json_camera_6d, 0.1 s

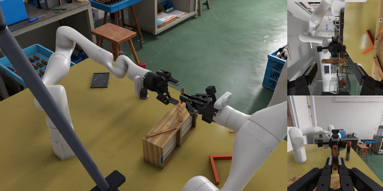R 165 10 1151, -74 -38 56, 67 -46 58, 12. L 127 -11 1181, 73 39 -56, 4 80 60, 85. Camera 945, -4 -80 -60
{"right": {"position": [0.165, 0.010, 1.151], "rotation": [-0.042, -0.803, -0.594, 0.673, -0.462, 0.577], "gripper": 0.012}, "left": {"position": [0.127, -0.011, 1.181], "rotation": [-0.678, 0.462, -0.572, 0.038, 0.799, 0.600], "gripper": 0.085}}

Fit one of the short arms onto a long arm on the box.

{"right": {"position": [0.165, 0.010, 1.151], "rotation": [-0.042, -0.803, -0.594, 0.673, -0.462, 0.577], "gripper": 0.008}, "left": {"position": [0.134, -0.006, 1.174], "rotation": [-0.671, 0.472, -0.572, 0.044, 0.795, 0.605], "gripper": 0.085}}
